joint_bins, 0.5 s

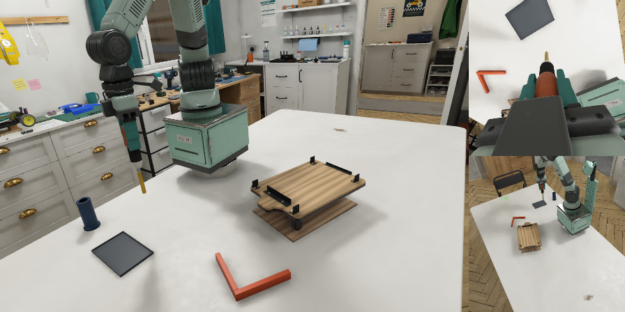R joints 41 20 -39 123 18 42 18, 100 -393 275, 0 0 -100, -94 35 0, 34. Camera 717 -763 517, -57 71 -41, 80 59 -8

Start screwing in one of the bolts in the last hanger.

72 127 136 128 124 126 195 65
